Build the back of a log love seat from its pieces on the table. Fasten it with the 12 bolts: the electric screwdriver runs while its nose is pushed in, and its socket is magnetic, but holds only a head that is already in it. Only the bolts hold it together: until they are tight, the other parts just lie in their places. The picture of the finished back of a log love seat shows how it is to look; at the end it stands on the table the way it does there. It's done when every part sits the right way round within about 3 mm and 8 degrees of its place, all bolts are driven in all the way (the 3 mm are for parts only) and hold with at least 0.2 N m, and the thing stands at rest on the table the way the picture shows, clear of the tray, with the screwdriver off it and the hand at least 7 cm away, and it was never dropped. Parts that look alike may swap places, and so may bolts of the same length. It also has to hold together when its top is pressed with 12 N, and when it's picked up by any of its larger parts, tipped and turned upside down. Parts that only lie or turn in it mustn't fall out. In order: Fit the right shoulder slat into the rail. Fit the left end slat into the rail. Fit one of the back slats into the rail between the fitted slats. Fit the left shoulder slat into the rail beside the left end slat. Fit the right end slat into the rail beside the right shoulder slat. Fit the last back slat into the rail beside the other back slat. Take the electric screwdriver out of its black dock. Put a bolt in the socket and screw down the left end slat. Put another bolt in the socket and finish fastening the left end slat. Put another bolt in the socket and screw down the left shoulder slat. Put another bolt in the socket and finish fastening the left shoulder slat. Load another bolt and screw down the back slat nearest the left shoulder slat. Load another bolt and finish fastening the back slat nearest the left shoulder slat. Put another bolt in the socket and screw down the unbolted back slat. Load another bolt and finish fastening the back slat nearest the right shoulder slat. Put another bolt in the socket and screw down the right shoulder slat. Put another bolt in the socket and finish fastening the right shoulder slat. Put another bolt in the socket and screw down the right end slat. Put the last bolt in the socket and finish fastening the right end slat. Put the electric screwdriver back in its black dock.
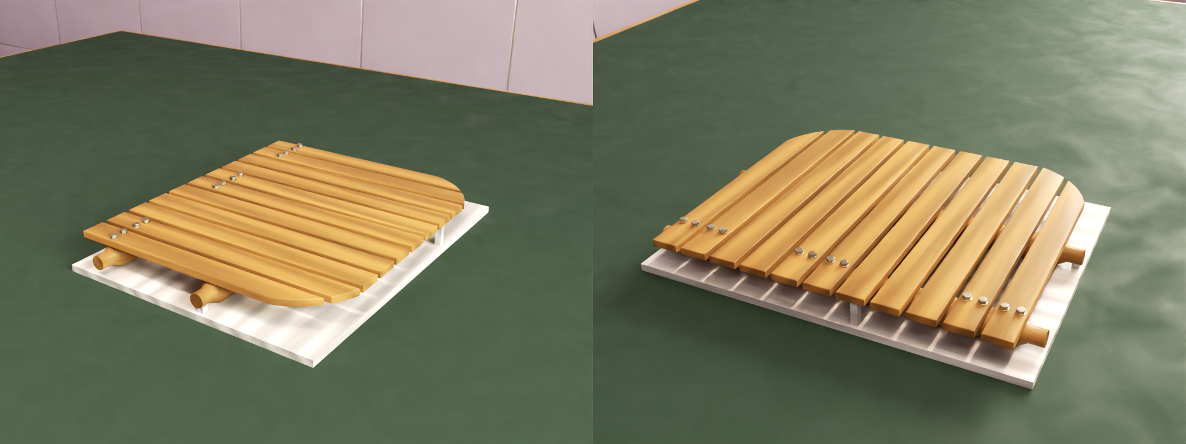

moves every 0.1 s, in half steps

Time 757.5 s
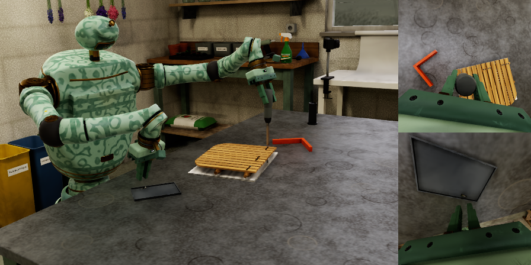C516 R446631587476594523430500428013e387584568 L560588657528591469425500434034e513566733

R504506498468504468500
R504506498469504469500
R504504498479502477500
R503502499487500483503
hold
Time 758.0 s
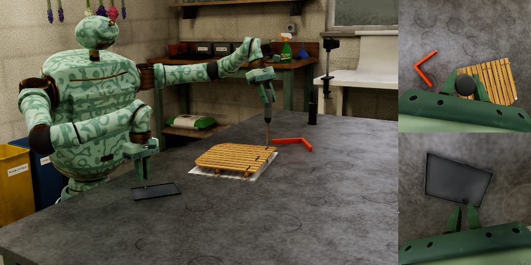C516 R447633587500600501429501430016e379590566 L560588657528591469425500434034e513566733

R500500500497500498495
R499498502500500500500
R499498502
hold
hold
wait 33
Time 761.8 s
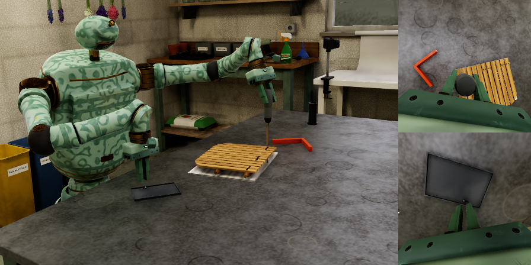C516 R447633587500600500429501430011e379590566 L560588657528591469425500434034e513566733

R499504497500502500500
R504510493
R509516489500502500500
R511520485500502500500
R509520489
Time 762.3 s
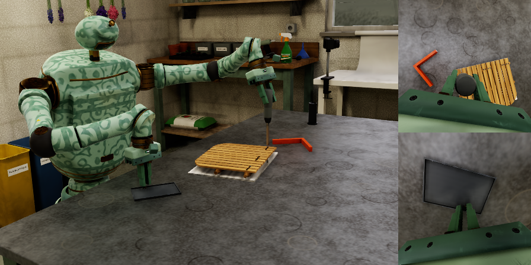C516 R449636584500600501427501431011e379592567 L560588657528591469425500434034e513566733

R504520493
R501516498
R498510499
hold
hold
hold
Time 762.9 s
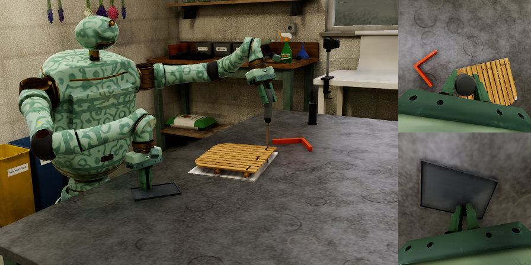C516 R449639583500600501427501431011e379595568 L560588657528591469425500434034e513566733

hold
hold
R499500502500500500496
hold
R499500502500500500497
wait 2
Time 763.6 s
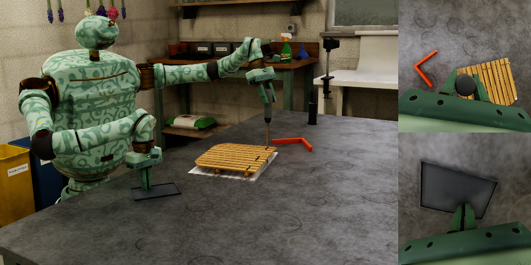C516 R449639583500600500427500431005e379595568 L560588657528591469425500434034e513566733

R499500502500500500507
hold
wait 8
R499498502
R499490502
R499486497
